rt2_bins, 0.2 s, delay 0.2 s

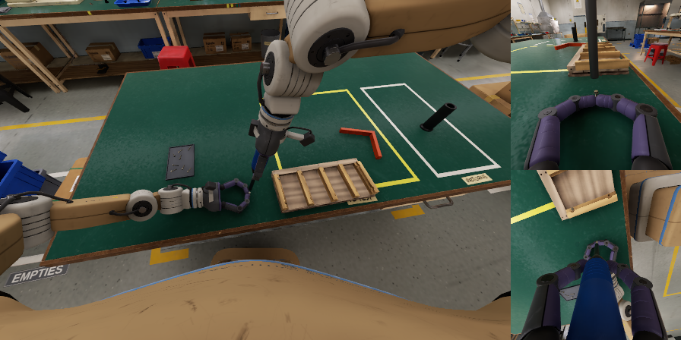R 339 -6 159, -2 18 -98, -98 17 6, 24, tips 0 -20 146, 0 21 147. L 333 17 8, 17 -97 -19, -99 -17 0, 0, tips 0 7 129, 0 -6 130. Base. Head 0 57. Camera 99 1 516, 54 0 -84, 0 -100 0

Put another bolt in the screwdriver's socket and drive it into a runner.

0 128 129 125 128 128 128 235 128 128 128 128 128 128 128 128 128 128 128 128 255 128 128 128 128 128 128 128 128 128 128 128
